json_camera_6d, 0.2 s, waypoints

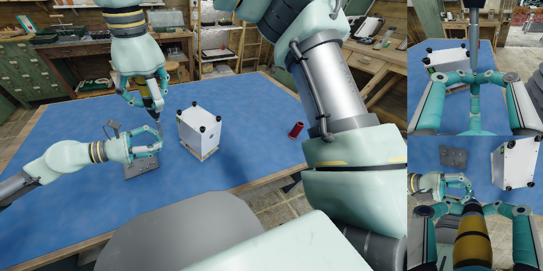R -122 -76 351, 2 65 76, 100 -6 3, 31, tips 0 -30 135, 21 9 133, -17 7 131. L -133 19 453, 90 -15 41, 43 21 -88, 0, tips 0 8 133, 7 -4 133, -6 -4 132. Base. Head -19 47. Camera 569, 0 -68 -73
{"right": {"position": [-0.122, -0.076, 0.351], "rotation": [-0.069, -0.753, 0.654, 0.997, -0.064, 0.032], "gripper": 0.031, "thumb": [0.000, -0.030, 0.135], "index": [0.021, 0.009, 0.133], "middle": [-0.017, 0.007, 0.131]}, "left": {"position": [-0.133, 0.019, 0.453], "rotation": [-0.049, -0.965, -0.258, 0.432, 0.212, -0.877], "gripper": 0.000, "thumb": [0.000, 0.008, 0.133], "index": [0.007, -0.004, 0.133], "middle": [-0.006, -0.004, 0.132]}, "base": [0.000, 0.000, 0.000], "head": [-0.328, 0.814]}

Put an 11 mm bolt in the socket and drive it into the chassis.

{"right": {"position": [-0.126, -0.066, 0.357], "rotation": [-0.022, -0.755, 0.656, 1.000, -0.031, -0.002], "gripper": 0.017, "thumb": [0.000, -0.014, 0.126], "index": [0.001, -0.003, 0.117], "middle": [0.000, -0.004, 0.117]}, "left": {"position": [-0.133, 0.019, 0.453], "rotation": [-0.048, -0.965, -0.258, 0.432, 0.212, -0.876], "gripper": 0.000, "thumb": [0.000, 0.003, 0.129], "index": [0.002, 0.001, 0.129], "middle": [-0.001, -0.001, 0.129]}, "base": [0.000, 0.000, 0.000], "head": [-0.325, 0.814]}
